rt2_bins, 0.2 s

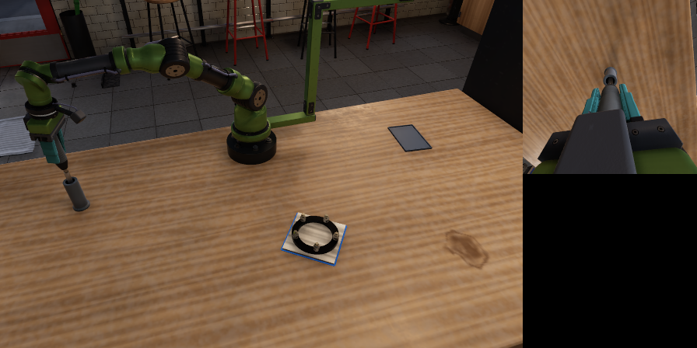R 119 -554 193, -3 -14 -99, -98 22 0, 35. Camera 1023 -227 782, -74 19 -65, 26 96 -2

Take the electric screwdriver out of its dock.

0 128 128 157 128 128 128 255
